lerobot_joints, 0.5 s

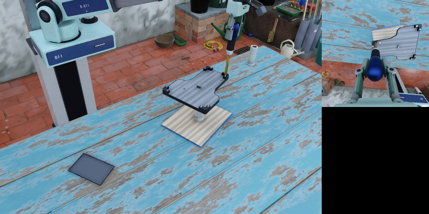R joints -38 106 177 177 1 -108 28, 662 477 394, -3 -1 -100, 18 -98 0, 34. Torso joints 665. Base. Camera 1347 -303 878, -64 42 -65, 55 83 0
{"j1.pos": -37.6, "j2.pos": 106.2, "j3.pos": 176.8, "j4.pos": 176.8, "j5.pos": 1.1, "j6.pos": -107.7, "j7.pos": 27.7, "grip.pos": 35, "t1.pos": 665.0, "forward.pos": 0.0, "left.pos": 0.0, "turn_left.pos": 0.0}

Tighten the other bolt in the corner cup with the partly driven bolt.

{"j1.pos": -37.5, "j2.pos": 106.2, "j3.pos": 176.8, "j4.pos": 176.8, "j5.pos": 1.1, "j6.pos": -107.8, "j7.pos": 27.7, "grip.pos": 0, "t1.pos": 665.1, "forward.pos": 0.0, "left.pos": 0.0, "turn_left.pos": 0.0}
